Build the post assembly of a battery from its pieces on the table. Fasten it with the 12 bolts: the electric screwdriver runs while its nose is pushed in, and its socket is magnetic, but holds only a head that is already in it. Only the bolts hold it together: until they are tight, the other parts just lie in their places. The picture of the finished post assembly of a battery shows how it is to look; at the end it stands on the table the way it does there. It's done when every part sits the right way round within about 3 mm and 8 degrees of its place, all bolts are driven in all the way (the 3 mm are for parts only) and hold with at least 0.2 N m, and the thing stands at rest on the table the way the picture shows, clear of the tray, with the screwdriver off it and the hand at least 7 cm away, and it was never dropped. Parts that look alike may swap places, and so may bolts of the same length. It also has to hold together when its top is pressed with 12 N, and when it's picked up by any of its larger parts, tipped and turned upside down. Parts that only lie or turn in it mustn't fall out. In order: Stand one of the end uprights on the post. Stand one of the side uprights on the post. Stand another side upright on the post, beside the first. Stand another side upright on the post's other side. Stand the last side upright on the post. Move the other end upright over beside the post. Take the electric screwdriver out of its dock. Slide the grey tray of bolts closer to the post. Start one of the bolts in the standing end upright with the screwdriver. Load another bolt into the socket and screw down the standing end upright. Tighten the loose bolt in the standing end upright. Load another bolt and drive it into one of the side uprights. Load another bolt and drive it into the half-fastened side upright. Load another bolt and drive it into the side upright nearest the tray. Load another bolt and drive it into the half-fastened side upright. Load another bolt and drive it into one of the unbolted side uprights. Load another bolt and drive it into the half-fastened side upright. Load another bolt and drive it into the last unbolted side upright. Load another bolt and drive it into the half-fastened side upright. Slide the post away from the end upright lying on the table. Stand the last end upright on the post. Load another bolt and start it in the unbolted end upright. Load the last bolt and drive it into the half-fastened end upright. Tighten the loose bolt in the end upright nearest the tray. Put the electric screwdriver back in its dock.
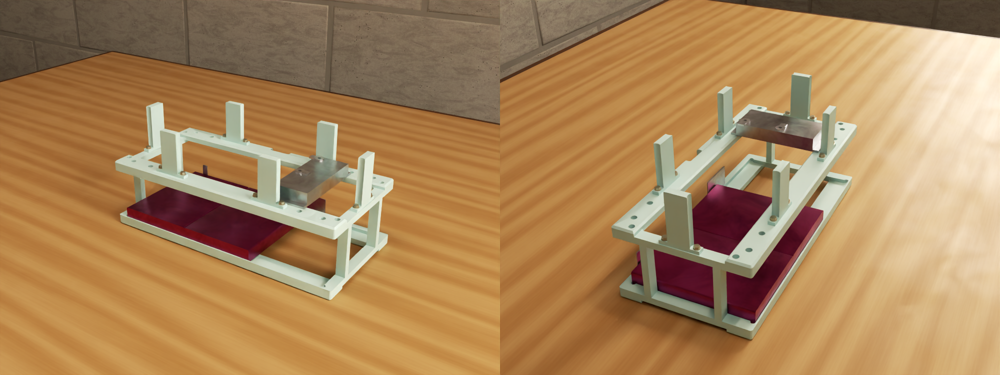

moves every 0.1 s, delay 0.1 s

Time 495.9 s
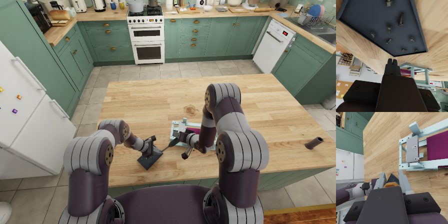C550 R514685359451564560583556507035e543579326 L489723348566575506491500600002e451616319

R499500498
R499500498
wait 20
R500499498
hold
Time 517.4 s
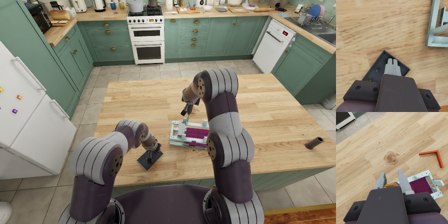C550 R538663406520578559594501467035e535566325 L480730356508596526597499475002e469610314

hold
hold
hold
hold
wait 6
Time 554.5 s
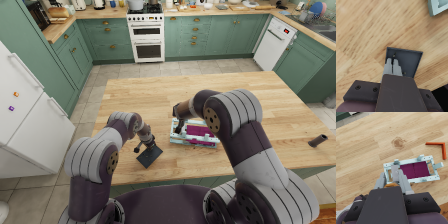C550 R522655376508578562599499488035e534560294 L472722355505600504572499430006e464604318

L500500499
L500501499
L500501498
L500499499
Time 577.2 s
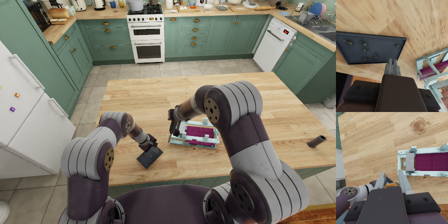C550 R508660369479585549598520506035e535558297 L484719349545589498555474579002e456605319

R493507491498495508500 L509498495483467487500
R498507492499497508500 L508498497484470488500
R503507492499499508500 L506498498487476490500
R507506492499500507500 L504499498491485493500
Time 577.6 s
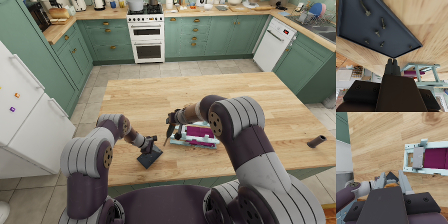C550 R505664366466583545594532512035e538565294 L488718348561580503506492599002e452608320

R509506494500501507500 L503499498495492496500
R510506495501502507500e508511496
R510506494502502507500e507508498
R510506493502502507500e507506500
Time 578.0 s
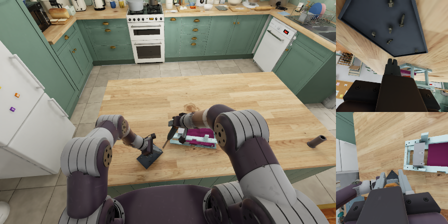C550 R509667364458578545590542511035e542571291 L489718348565575505490501600002e451610320

R510505494502503506500e506505502
R510506494502503506500e506505503
R510506495503503506500e506506503
R511506495504504505500e505507502
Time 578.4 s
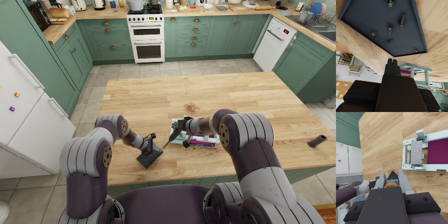C550 R514669362451571550585551509035e545573291 L489717348565575505491501600002e451609320

R509507495504504504500e504508502
R506509495504503503500e503509504
R501511495503503502500e501509507
R497510497
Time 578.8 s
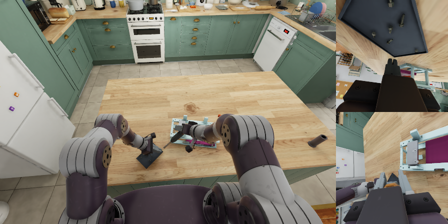C550 R517672360450566557583555508035e546575291 L489716348565576505491501600002e451608320

R495507497
Re499501507
R499499498
hold
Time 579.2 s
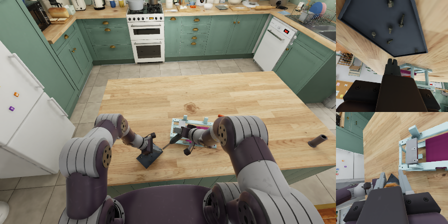C550 R516676360451565559583556508035e546577293 L489716348565575505491501600002e451608320

hold
hold
hold
R499499499500500501500
hold
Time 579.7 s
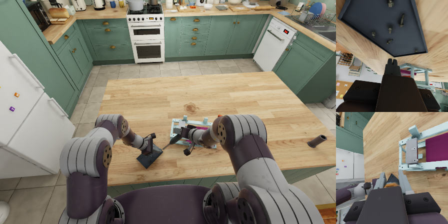C550 R516676360451565558583556508035e546577294 L489717348565576505491501600002e451609320

hold
hold
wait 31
R499501498
R497503498e499502506
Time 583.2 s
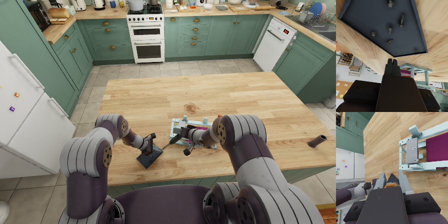C550 R516677360451564559582556508035e546578294 L489717348565576505491501600002e451609320

R496503499
R497503499 L499499499
R498502498e499501507
R498500498 L500498499
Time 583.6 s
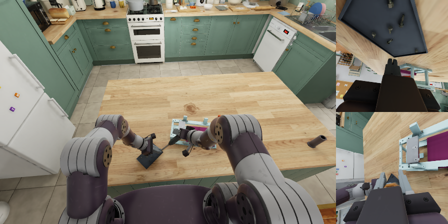C550 R514680360451564559582556508035e545580296 L489718348565576505491501600002e451610320

Re499499507
R499500498
hold
hold
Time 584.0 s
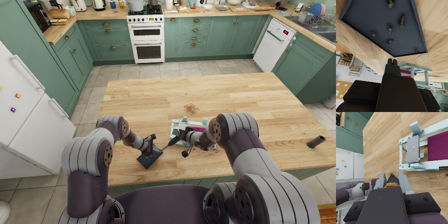C550 R514682360451564559582556508035e544581298 L489719348565576505491501600002e451611320

hold
hold
R500499499
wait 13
R499500499
R498502498e498502506
R497503498
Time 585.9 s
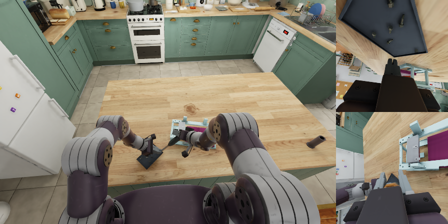C550 R514682360451564558582556508035e544581299 L489719348565576505491501600002e451611320

R497503499
R497503498e498503507
R498502498
R499502499500500500500
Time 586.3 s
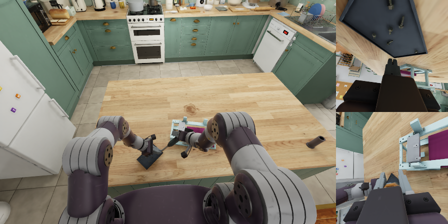C550 R513684360451564559582556508035e544583301 L489721348565576505491501600001e451612320

R499501499
R500499499e499499504
R501497498
R502497499
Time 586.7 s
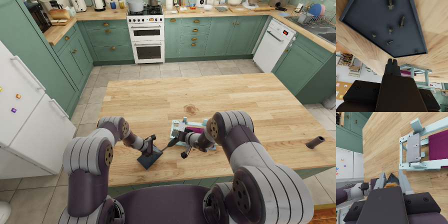C550 R513685360450565558582556508035e544583302 L489722348565576505491501600002e451613320

R501498499
hold
hold
hold
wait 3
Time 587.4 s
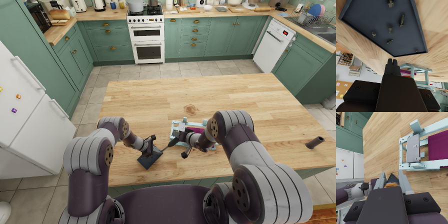C550 R513685360450564558582556508035e544583302 L489722348565576505491501600002e451613320

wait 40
L500500499500500500515
L500500499500500500506
hold
hold
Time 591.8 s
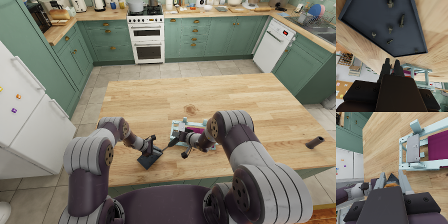C550 R513685360451564558582556508035e544583302 L489722348565576505491501600005e451613320

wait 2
R502495499
R506490499
R509486499499500501500e506487501
R510482498497499501500
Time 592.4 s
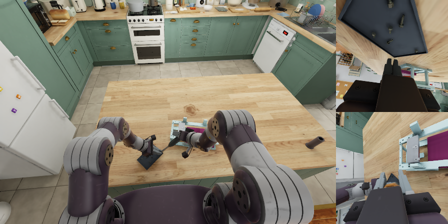C550 R515683360451565558583556508035e545581301 L489722348565576505491501600006e451613320

R510483497494498501500 L500500499501502501500
R508487495493498501500 L499500497502505503500
R506489496493498501500 L497499496505511506500
R506490495492498500500 L496501495507519509500
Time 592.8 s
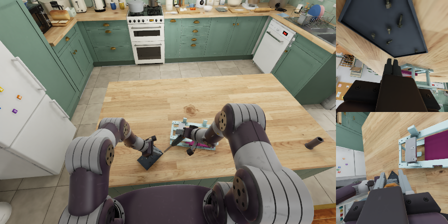C550 R519678358448569551581558505035e549574302 L489723347563577503497498600006e452614320

R507490495492498499500 L495502494508525512500
R507490495493498498500 L494502495509528514500
R507489495493499497500 L494501495510529515500
R508489495493499495500 L494500495510530515500
